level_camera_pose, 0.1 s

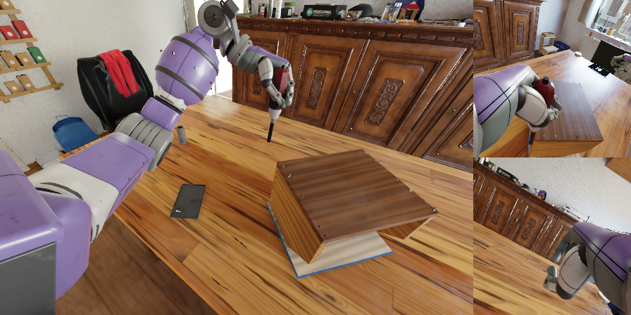R 548 262 81, 19 85 49, 50 -51 70, 1, tips 18 35 107, 18 59 108, 6 43 74, -10 40 66. L 105 173 394, 27 70 -66, -91 -4 -42, 0, tips 15 -42 122, 24 -50 125, 6 -46 122, -10 -44 56. Base. Head 35 40. Camera 565, 0 64 76, 100 0 0
R637566270519585549550449570001t500500500i500500500m500500500r500500500 L526543348527570434409496458000t500500500i500500500m500500500r500500500 B500500500 E500500

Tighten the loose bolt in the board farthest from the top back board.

R637566270519585549550449570002i501500500 L526543349527570434409496458000t502476488i497511496m498520484r500501500 B497482500
